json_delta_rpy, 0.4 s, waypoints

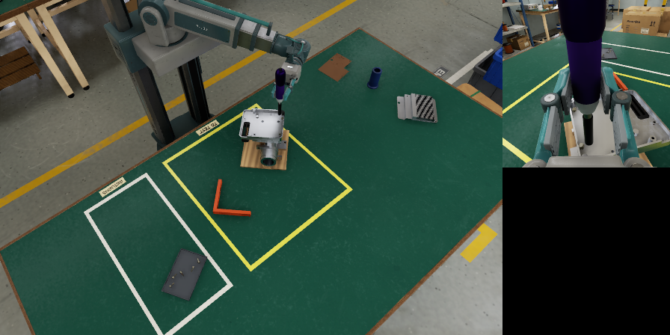R 602 118 245, 51 -86 0, -86 -51 0, 29. Base. Camera 1283 -489 1185, -45 31 -84, 62 78 -5

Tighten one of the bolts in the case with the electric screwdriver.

{"arm": {"position": {"x": 8.6, "y": 2.1, "z": -0.6}, "rotation": {"roll": -0.1, "pitch": 0.0, "yaw": 0.0}, "grip": 0.00}, "base": {"forward": 0.0, "left": 0.2, "turn_left": 0.0}}
